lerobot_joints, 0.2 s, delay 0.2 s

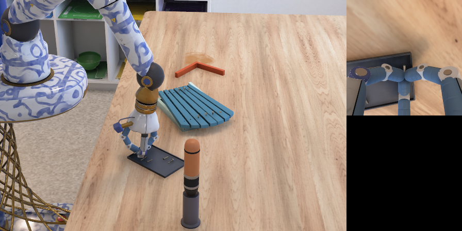R joints 35 47 13 108 -19 36 -115, 421 -178 10, -16 3 -99, -27 96 8, 1, tips 0 -8 132, 8 5 132, -7 4 132. Torso joints 529. Base. Camera 632 -1567 903, -7 87 -48, 100 8 0
{"j1.pos": 35.0, "j2.pos": 47.2, "j3.pos": 12.6, "j4.pos": 107.9, "j5.pos": -19.4, "j6.pos": 36.3, "j7.pos": -115.0, "grip.pos": 0, "thumb_x.pos": 0.0, "thumb_y.pos": -8.0, "thumb_z.pos": 132.1, "index_x.pos": 7.7, "index_y.pos": 4.6, "index_z.pos": 132.0, "middle_x.pos": -7.0, "middle_y.pos": 3.8, "middle_z.pos": 131.5, "t1.pos": 528.6, "forward.pos": 0.0, "left.pos": 0.0, "turn_left.pos": 0.0}

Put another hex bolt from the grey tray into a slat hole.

{"j1.pos": 35.5, "j2.pos": 45.6, "j3.pos": 13.2, "j4.pos": 108.2, "j5.pos": -19.0, "j6.pos": 37.7, "j7.pos": -115.4, "grip.pos": 0, "thumb_x.pos": 0.0, "thumb_y.pos": -4.5, "thumb_z.pos": 129.5, "index_x.pos": 1.8, "index_y.pos": 1.5, "index_z.pos": 127.9, "middle_x.pos": -2.0, "middle_y.pos": 1.0, "middle_z.pos": 128.3, "t1.pos": 528.6, "forward.pos": -0.1, "left.pos": 0.1, "turn_left.pos": 0.0}
